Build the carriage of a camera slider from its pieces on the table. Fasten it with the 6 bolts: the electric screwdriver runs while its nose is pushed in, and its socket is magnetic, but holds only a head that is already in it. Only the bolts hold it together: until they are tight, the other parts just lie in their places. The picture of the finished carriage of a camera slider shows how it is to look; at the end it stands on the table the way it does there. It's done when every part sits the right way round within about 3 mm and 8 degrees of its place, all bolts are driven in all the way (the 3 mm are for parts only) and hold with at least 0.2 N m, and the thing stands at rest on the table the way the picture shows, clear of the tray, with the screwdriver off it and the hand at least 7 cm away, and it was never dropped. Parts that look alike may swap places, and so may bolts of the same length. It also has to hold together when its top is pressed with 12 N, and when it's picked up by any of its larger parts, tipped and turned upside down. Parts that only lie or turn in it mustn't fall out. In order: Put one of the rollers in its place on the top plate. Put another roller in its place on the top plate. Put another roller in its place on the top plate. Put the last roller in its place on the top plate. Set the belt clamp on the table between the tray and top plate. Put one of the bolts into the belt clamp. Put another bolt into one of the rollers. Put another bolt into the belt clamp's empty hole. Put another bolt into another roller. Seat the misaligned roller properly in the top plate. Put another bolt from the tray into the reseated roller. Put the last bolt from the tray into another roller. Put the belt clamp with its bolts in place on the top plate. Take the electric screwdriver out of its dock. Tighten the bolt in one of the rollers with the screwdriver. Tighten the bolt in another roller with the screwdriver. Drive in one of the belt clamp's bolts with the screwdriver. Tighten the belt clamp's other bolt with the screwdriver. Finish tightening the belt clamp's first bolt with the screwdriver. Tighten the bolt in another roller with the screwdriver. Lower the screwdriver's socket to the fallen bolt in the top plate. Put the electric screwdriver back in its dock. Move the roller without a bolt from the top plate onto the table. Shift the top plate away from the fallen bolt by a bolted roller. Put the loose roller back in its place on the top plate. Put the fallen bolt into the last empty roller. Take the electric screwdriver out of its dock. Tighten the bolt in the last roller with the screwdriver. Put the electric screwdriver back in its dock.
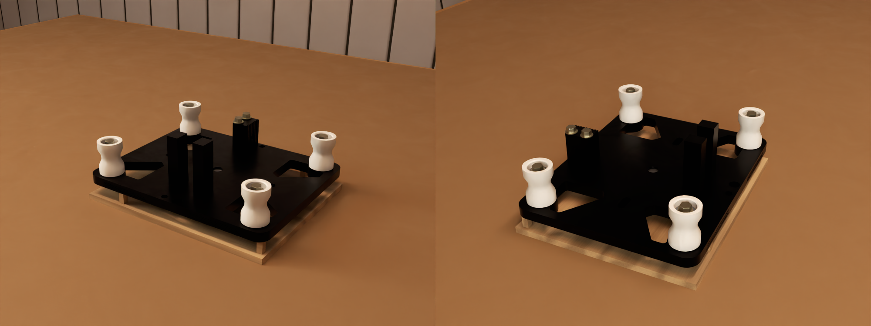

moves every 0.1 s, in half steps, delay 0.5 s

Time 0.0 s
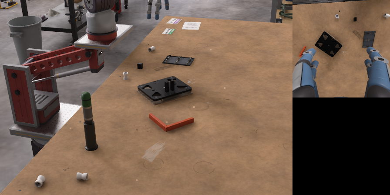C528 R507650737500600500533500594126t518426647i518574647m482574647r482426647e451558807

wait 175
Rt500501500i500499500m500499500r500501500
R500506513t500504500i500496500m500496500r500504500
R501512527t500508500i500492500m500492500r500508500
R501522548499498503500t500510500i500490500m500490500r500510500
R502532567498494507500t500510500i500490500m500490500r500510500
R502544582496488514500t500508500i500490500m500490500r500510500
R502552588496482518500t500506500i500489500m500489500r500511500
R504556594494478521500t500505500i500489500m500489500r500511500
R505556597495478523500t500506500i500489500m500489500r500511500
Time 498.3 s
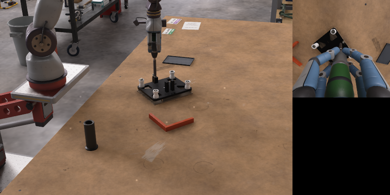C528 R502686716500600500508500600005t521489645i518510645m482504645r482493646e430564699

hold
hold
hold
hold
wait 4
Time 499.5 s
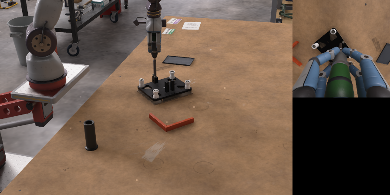C528 R502686716500600500508500600005t521489645i518510645m482504645r482493646e430564699

hold
R499496498
hold
R502502499
R500504500
R500504500
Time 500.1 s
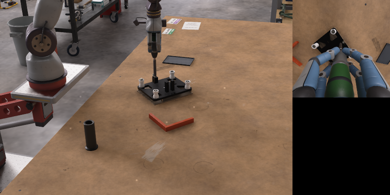C528 R502686716500600500508500600005t521489645i518510645m482504645r482493646e430564699

hold
hold
hold
hold
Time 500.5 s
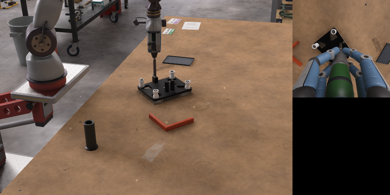C528 R502686716500600500508500600005t521489645i518510645m482504645r482493646e430564699

hold
hold
hold
hold
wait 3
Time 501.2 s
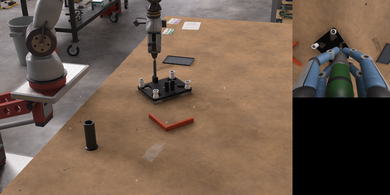C528 R502686716500600500508500600005t521489645i518510645m482504645r482493646e430564699

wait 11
R500504500
R500506500
R500508500
R500510500
R500510500
hold
hold
R500508500
hold
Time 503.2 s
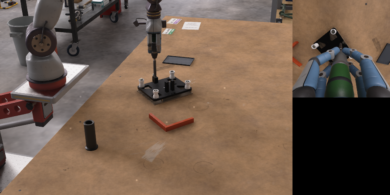C528 R502687716500600500508500600005t521489645i518510645m482504645r482493646e431564699

hold
hold
hold
hold
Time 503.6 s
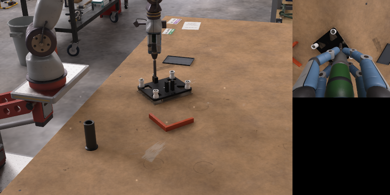C528 R502687716500600500508500600005t521489645i518510645m482504645r482493646e431564699

R500508500
hold
R498508501
hold
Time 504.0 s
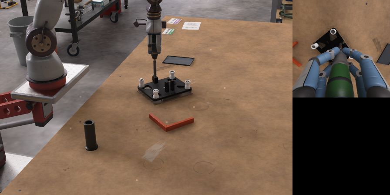C528 R502688716500600500508500600005t521489645i518510645m482504645r482493646e431565699

hold
R499506498
hold
R499504498
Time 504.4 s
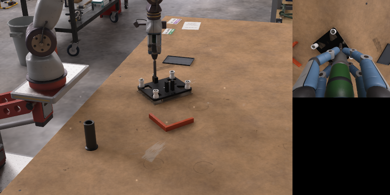C528 R502688716500600500508500600005t521489645i518510645m482504645r482493646e431565699

R500498500
R500496500
R500498500
hold
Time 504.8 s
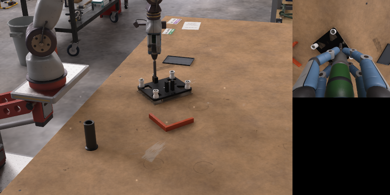C528 R502688716500600500508500600005t521489645i518510645m482504645r482493646e431565699

Rt497521488
hold
hold
hold
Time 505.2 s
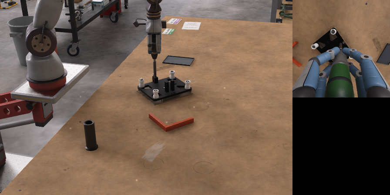C528 R502687716500600500508500600005t521489645i518510645m482504645r482493646e431564699

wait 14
R500492500
R499480498
R501466502
R501456510
R503468516
R503492516
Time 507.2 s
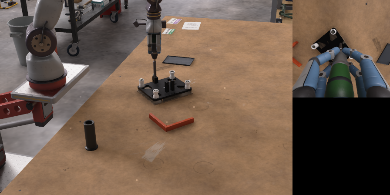C528 R502687716500600500508500600005t521489645i518510645m482504645r482493646e431564699

R504508511
hold
hold
hold
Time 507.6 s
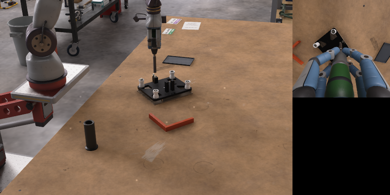C528 R502680718501600500508500600005t521489645i518510645m482504645r482493646e427563699

hold
hold
hold
hold
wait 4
